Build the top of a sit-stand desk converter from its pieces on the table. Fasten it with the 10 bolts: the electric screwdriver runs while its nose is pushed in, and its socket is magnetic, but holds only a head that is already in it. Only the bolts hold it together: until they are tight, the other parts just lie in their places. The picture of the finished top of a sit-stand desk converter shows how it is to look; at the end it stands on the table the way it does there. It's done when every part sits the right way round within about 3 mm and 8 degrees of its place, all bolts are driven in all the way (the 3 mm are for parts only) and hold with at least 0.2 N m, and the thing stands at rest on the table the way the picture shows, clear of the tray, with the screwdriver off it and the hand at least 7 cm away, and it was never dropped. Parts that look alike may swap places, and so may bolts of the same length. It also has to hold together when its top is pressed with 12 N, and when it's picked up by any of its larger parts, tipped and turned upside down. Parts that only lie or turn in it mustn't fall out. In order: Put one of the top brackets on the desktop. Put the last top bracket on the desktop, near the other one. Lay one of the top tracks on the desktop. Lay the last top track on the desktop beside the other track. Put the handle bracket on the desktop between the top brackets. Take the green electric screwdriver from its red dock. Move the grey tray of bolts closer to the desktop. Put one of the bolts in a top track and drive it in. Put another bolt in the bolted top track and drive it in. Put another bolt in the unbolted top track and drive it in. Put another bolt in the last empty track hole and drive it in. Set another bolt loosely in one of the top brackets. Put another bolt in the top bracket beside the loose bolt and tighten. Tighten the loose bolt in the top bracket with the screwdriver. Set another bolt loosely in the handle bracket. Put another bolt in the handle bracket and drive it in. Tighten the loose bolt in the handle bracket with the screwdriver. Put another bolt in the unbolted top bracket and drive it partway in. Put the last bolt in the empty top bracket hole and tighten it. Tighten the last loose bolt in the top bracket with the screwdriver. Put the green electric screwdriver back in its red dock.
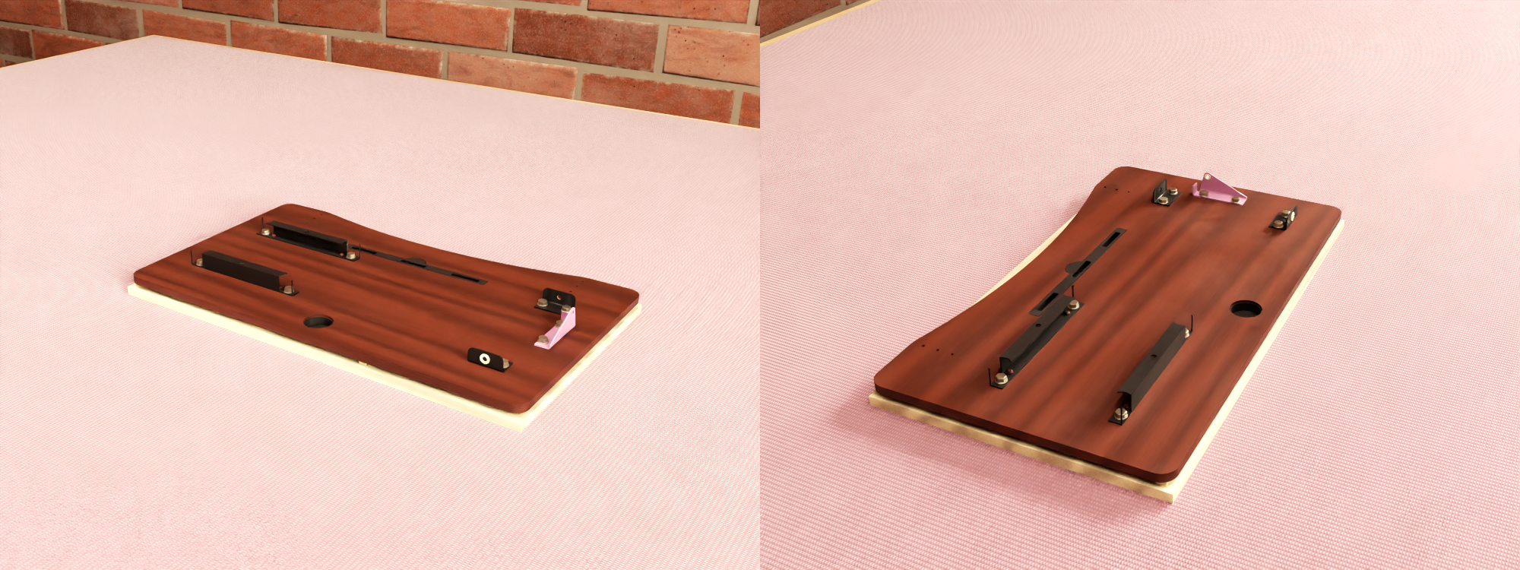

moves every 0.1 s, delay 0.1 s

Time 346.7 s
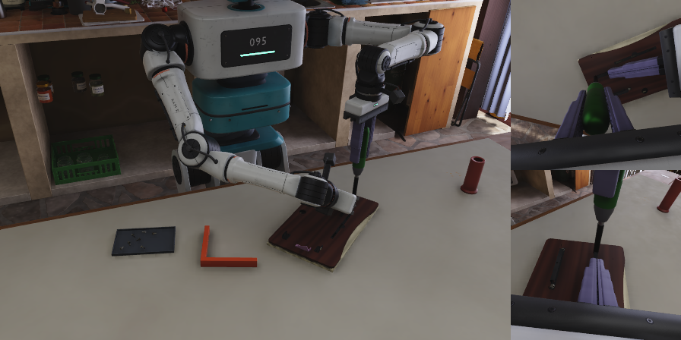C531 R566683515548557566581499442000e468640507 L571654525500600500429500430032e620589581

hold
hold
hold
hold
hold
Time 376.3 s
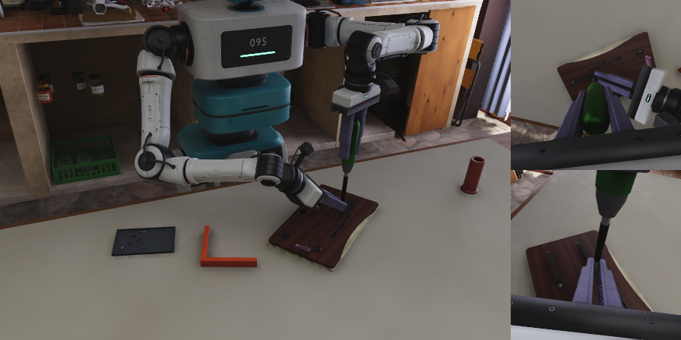C531 R560679507573560532541500409008e440651509 L560641507500600500428500430032e610582563

R495501498
R492502496
R490503495
R488504493
R488506493501500499500
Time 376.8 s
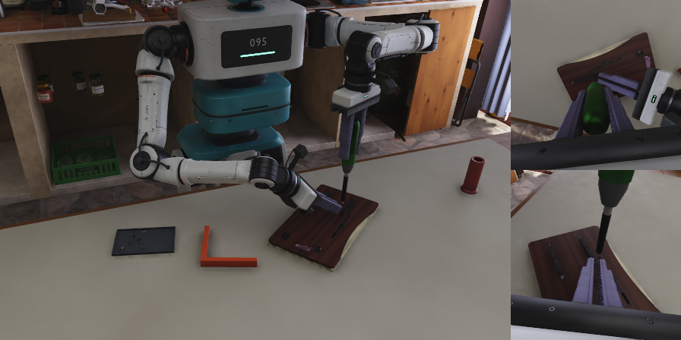C531 R555681504573560532541500409008e436651509 L560641507500600499428500430032e610582563

R490507495501499498500 L500501501
R492508496 L500503501
R496507497 L501505501
R499506498 L501506501
R500504500 L501508501
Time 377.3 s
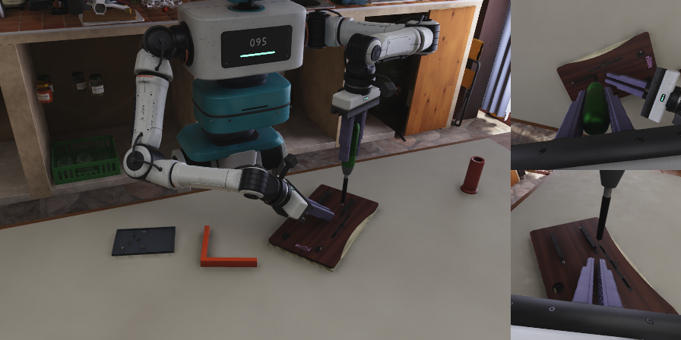C531 R551684502574558534541500409008e433652510 L560644507500600499428500430032e610583563

R500503501 L501508501
R500502500 L501507501e501500501
R500502500 L500507501
L500505501
L500503500
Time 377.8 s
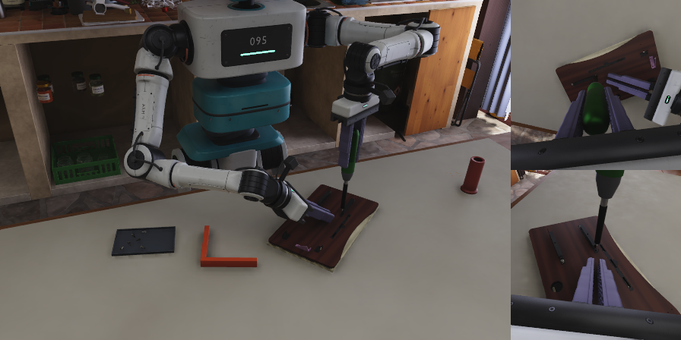C531 R552685502574558534541500409008e433651510 L560648508500600499428500430032e611585564

R499502500500500500500 L500501499
hold
hold
L500499500
hold
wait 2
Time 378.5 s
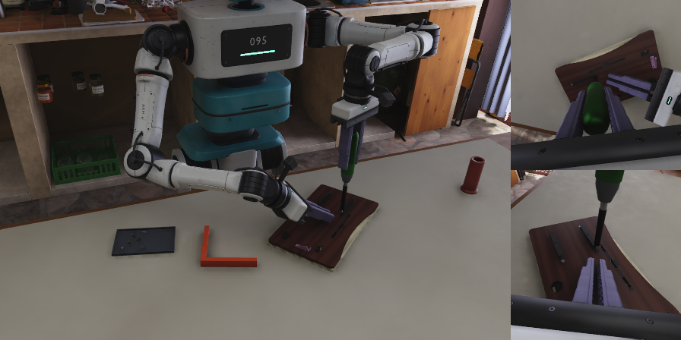C531 R551685502575557534541500409008e433651511 L560649508500600499428500430032e611585563

hold
hold
hold
hold
hold
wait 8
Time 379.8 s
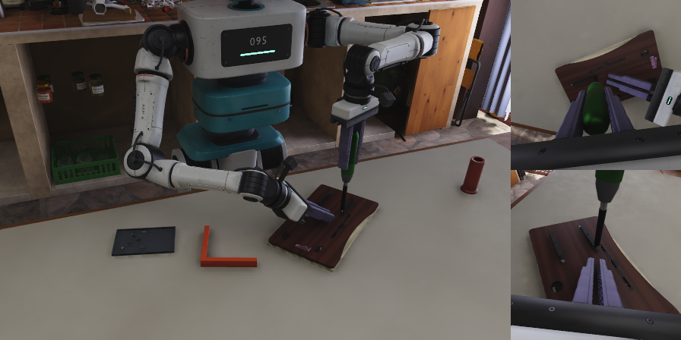C531 R551685502575557534541500409008e433651511 L560649508500600499428500430032e611585564

hold
hold
hold
hold
hold
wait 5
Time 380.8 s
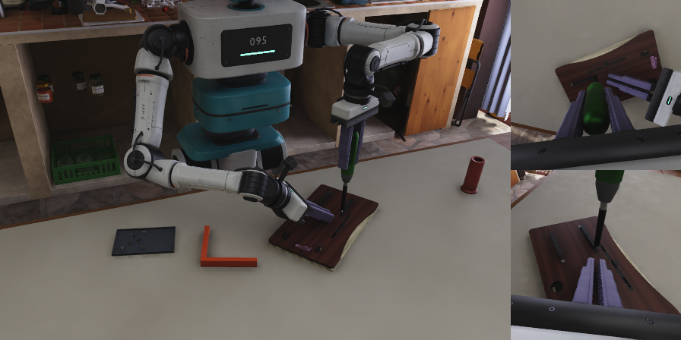C531 R551685502575557534541500409008e433651511 L560649508500600499428500430032e611585563

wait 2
L500500500
hold
L500501500
L500502500
L500502500
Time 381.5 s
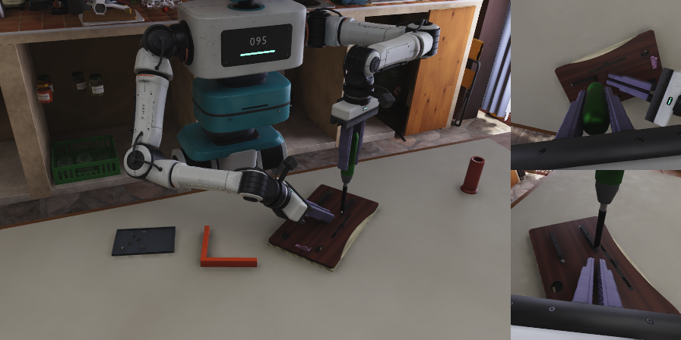C531 R551685502575557534541500409008e433651511 L560650508500600499428500430032e611586563

L500501500
L500501500
L500501500
L500501500
L500501500
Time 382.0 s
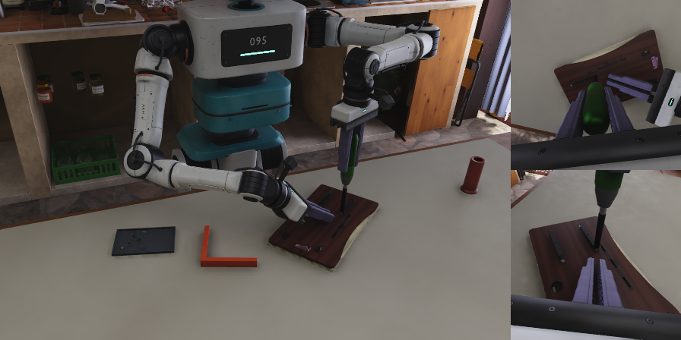C531 R551685502575557534541500409008e433651511 L560651508500600499428500430032e611586563

L500501500
L500501500
L500501500
L500501500
L500501500
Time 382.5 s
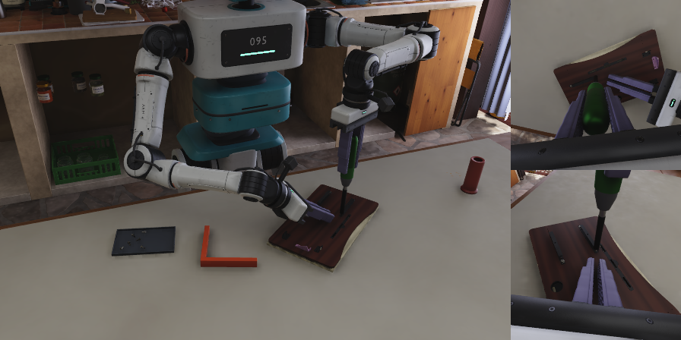C531 R551685502575557534541500409008e433651511 L560652508500600499428500430032e611587563

hold
L501500500
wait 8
L500500500
L500501500
L500502500
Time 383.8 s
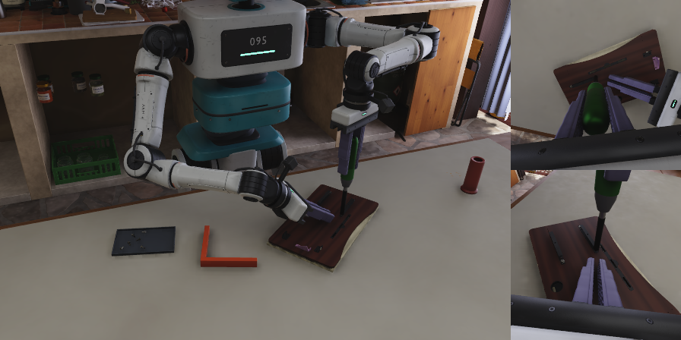C531 R551685502575557534541500409008e433651511 L560653508500600499428500430032e611587564

L500503500
L500505500
L500506500
L500506500
L500506500
L500506500
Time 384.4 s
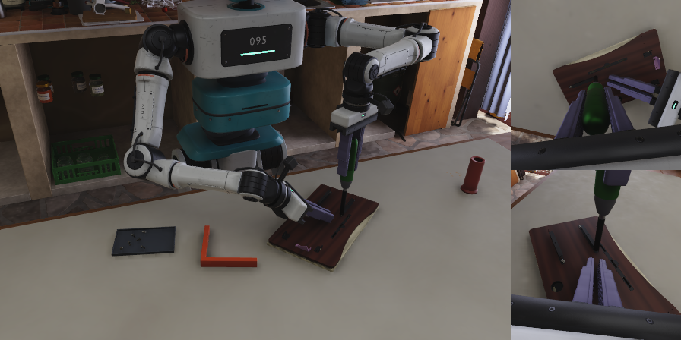C531 R551685502575557534541499409008e433651511 L560654508500600499428500430032e611588563

hold
hold
hold
L501505500
hold
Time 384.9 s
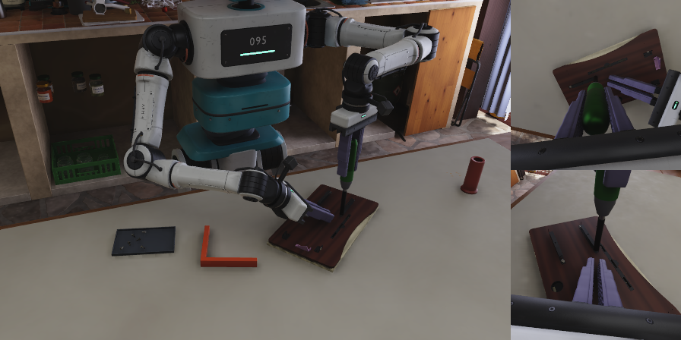C531 R551685502575557534541499409008e433651511 L560654508500600499428500430032e611588563

hold
hold
hold
hold
hold
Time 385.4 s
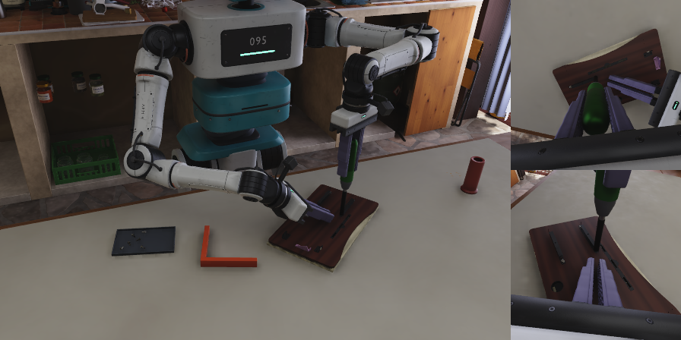C531 R551685502575557534541499409008e433651511 L560654508500600499428500430032e611588563

hold
hold
hold
hold
hold
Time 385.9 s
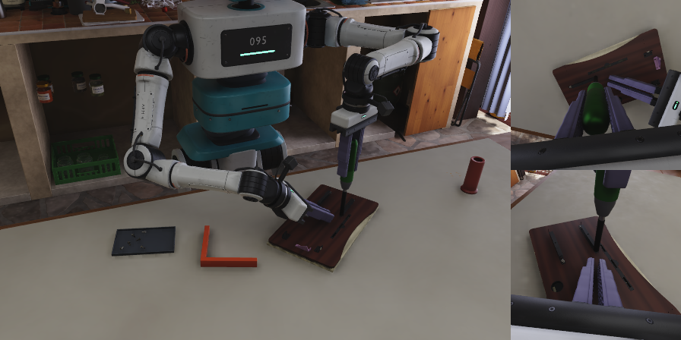C531 R551685502575557534541500409008e433651511 L560654508500600499428500430032e611588563

hold
hold
hold
hold
hold
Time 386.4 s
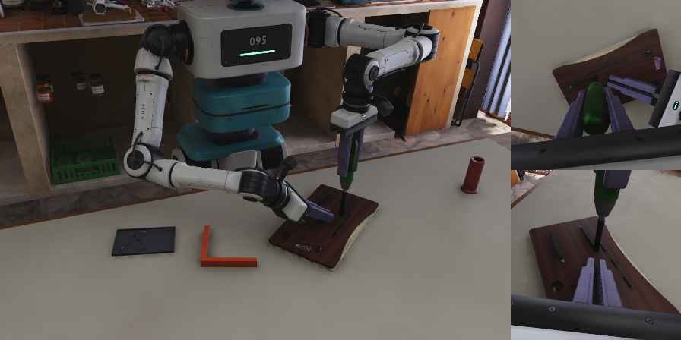C531 R551685502575557534541500409008e433651511 L560654508500600499428500430032e611588563

hold
hold
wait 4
L500503500
L500502500
L500501500
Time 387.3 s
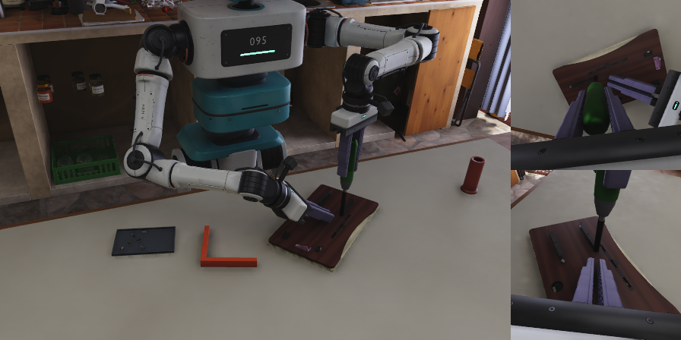C531 R551685502575557534541500409008e433651511 L560654508500600499428500430032e611588563

L500500500
L500499500
hold
L500499500
hold
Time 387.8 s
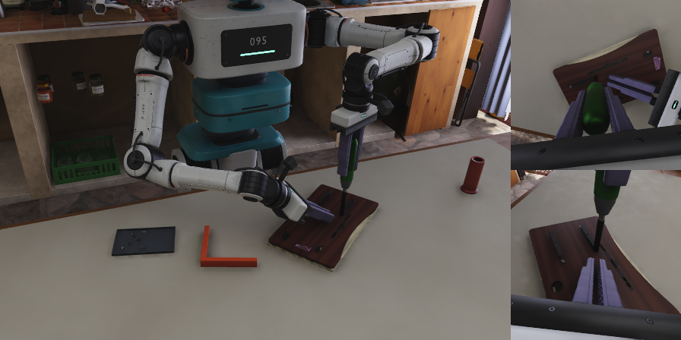C531 R551685502575557534541500409008e433651510 L560654508500600499428500430032e611588563

hold
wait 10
L500498500
L500497500
L500494500
L500491500
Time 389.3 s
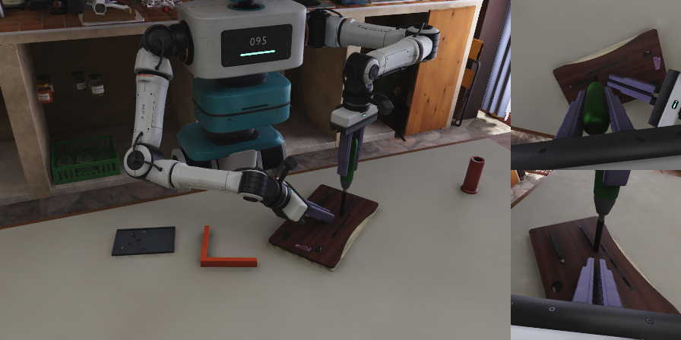C531 R552685502575557534541500409008e433651510 L560654508500600499428500430032e611588563

R499500500 L499488498
R499498500 L497487494
R498493499 L492485487
R495488498 L487485480
R488485496502502501500 L483486473
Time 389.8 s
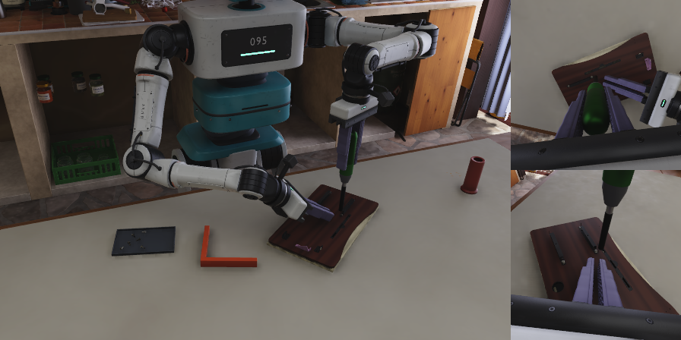C531 R550683502574558534541500409008e432651510 L557646502500600500428500430032e607584558

R481483493504503503500 L480488467
R472486492507505507500e482493496 L478488464
R464490491511508511500 L477488463
R457496491514512514500 L479489466
R453500490516514516500 L482491471
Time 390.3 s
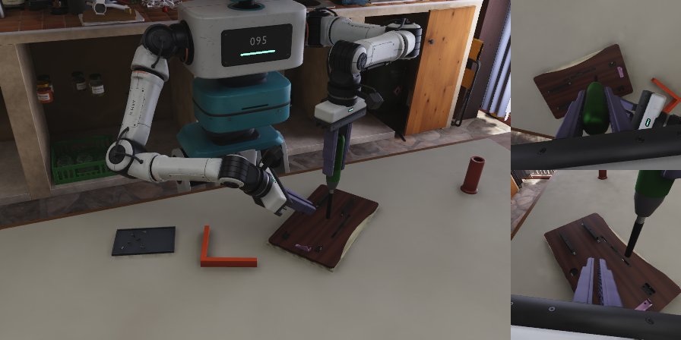C531 R533676497569564533526521406008e420646508 L545640483500600501428500430032e589581544

R451502490518516518500 L487493479
R451503491518517519500 L492495486
R450503491517517519500 L497497493
R450503490516518519500 L499498498
R450503490515519519500
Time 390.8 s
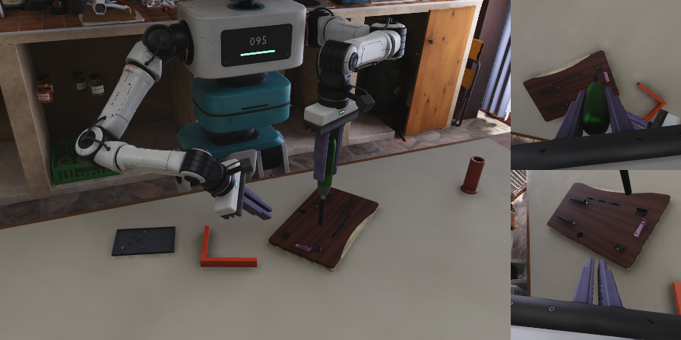C531 R505678492557574535482553417008e403637508 L541638477500600500428500430032e581580540

R450503490514519519500
R450503490513520519500
R450503490512521519500
R450503491512521519500 L500499500
R450503491511521519500
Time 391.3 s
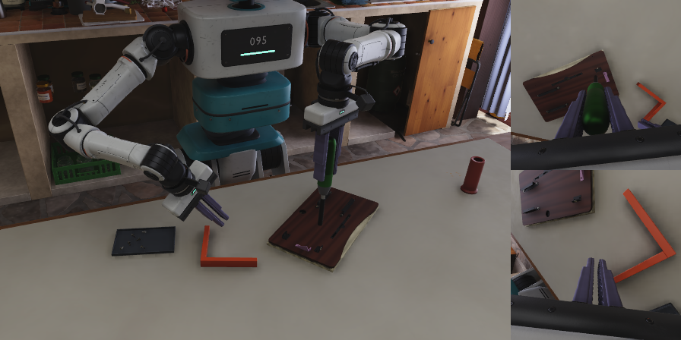C531 R480679488544583535439556445008e392628510 L541638477500600499428500430032e581579540

R449503490510522519500
R449503490509522519500
R450502490508522519500
R450502490507523519500
R449503490506524518500
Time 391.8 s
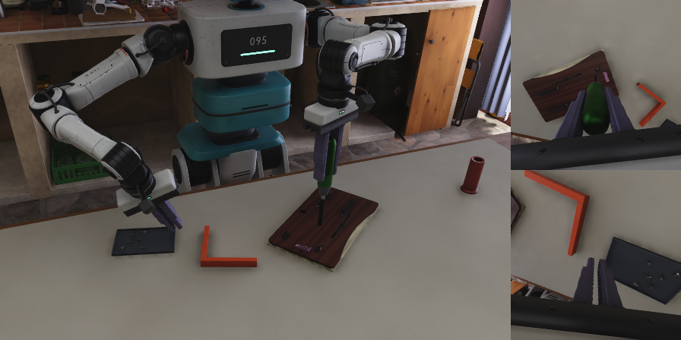C531 R452680483529589535407535488008e381617513 L541638477500600499428500430032e581580540

R450503490505523518500
R455504491504521517500
R461506493503518515500
R471509496502513511500
R481510497501509507500
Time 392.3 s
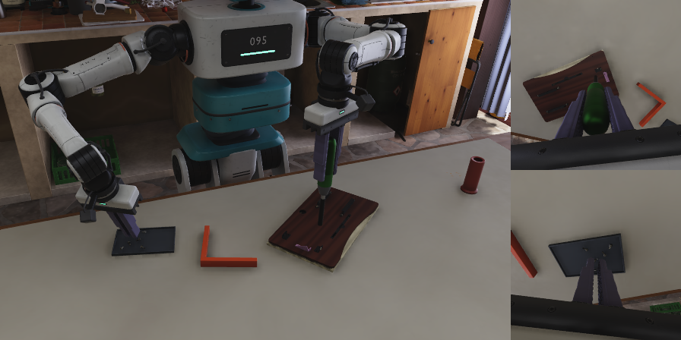C531 R426683478514593534405503531008e375608517 L541638477500600499428500430032e581580540

R490509498500505504500
R496507499
hold
hold
hold
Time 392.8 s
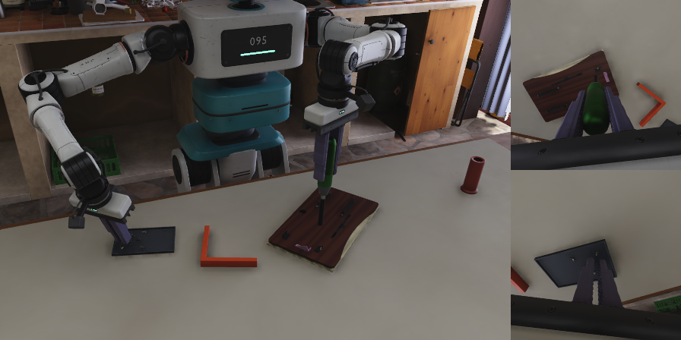C531 R423686478512593534406500535008e375608517 L541638477500600499428500430032e581579540

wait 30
R500501500
hold
R500502500
R500503500
R500504501
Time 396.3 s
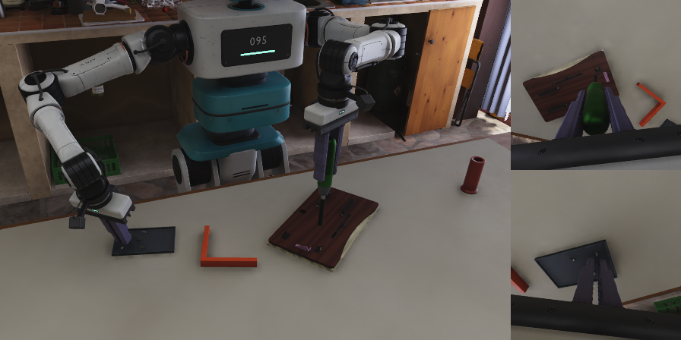C531 R423687478512593534406500535008e375608517 L541638477500600499428500430032e581579540

R500505500
R500505500
R499504500
R499503500
R500502500
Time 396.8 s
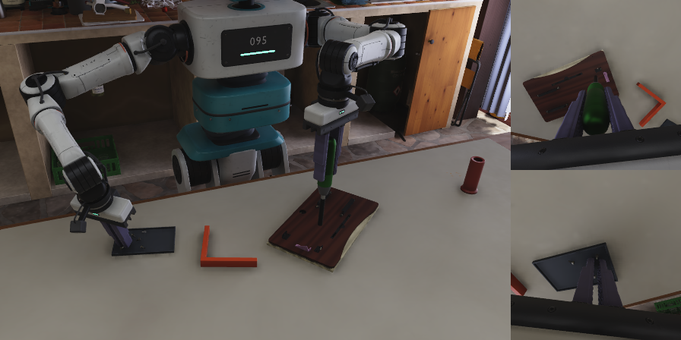C531 R423689478512593534406500535008e376609517 L541638477500600499428500430032e581580540

hold
R500501501
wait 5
R500501500500500500497
hold
hold
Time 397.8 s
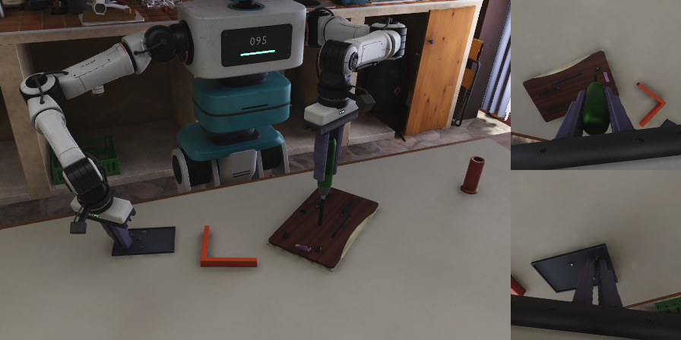C531 R423690478512593534406500535008e376609517 L541638477500600499428500430032e581579540

hold
hold
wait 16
R500500500500500500497
R500499500
R500497500
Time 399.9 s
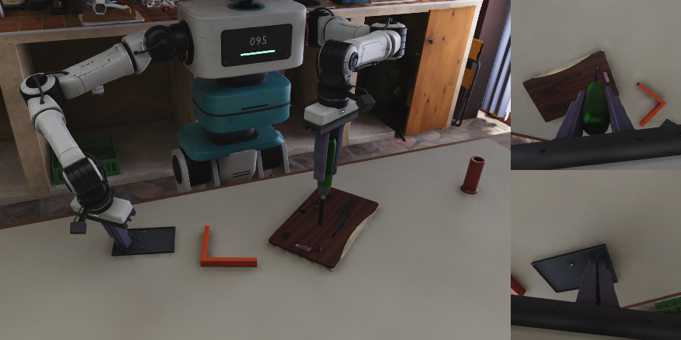C531 R423690478512593534406500535002e376609517 L541638477500600499428500430032e581580540

R501491500
R502486500500499500500
R507483500500496497500
R515483499499492494500
R527486499498486490500
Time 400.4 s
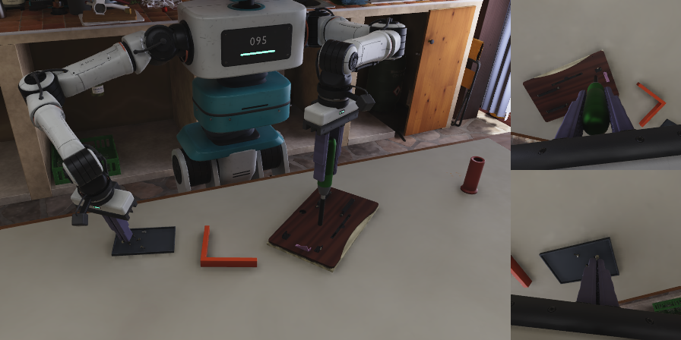C531 R427682478514593534404504529002e376608517 L541638477500600499428500430032e581579540

R538491499497480485500
R546496498496476482500
R551499498494474480500
R553501497492473479500e521527490
R553501497491473478500
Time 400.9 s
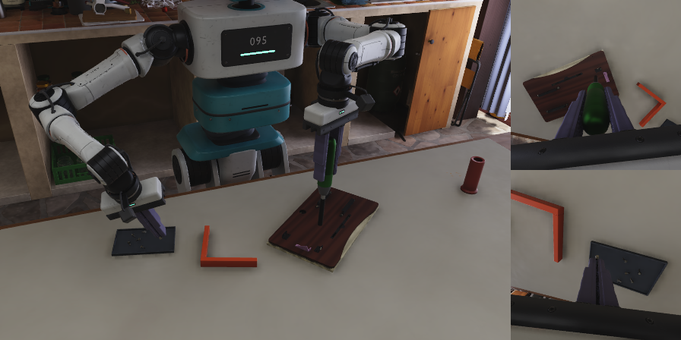C531 R452680476529589534409537482002e384619511 L541638477500600499428500430032e581580540

R553501497491473478500
R553500497489474478500
R553500498487475479500
R553499498486476479500
R553500498485476478500
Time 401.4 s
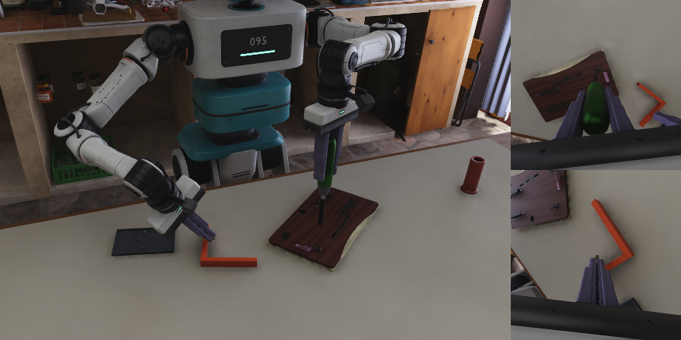C531 R482680474547581535451557434002e399631505 L541638477500600499428500430032e581580540

R553501498484476478500
R553501498483477478500
R553500497482479479500
R552500497481480479500
R551500497480480479500
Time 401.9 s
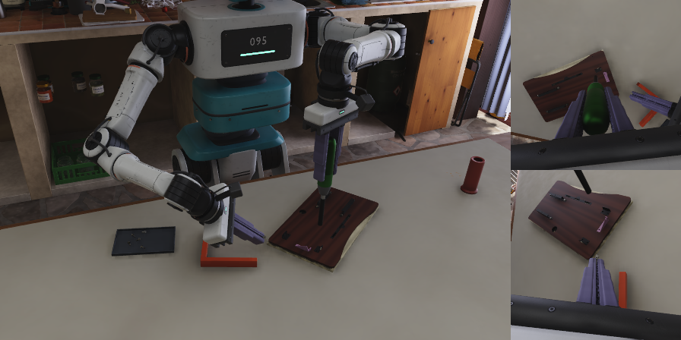C531 R509681472561571534502542409002e413638502 L541638477500600499428500430032e581580540

R550500497481482480500
R547499498482484482500
R540499501485488486500
R533498503489492490500
R524498504494496495500
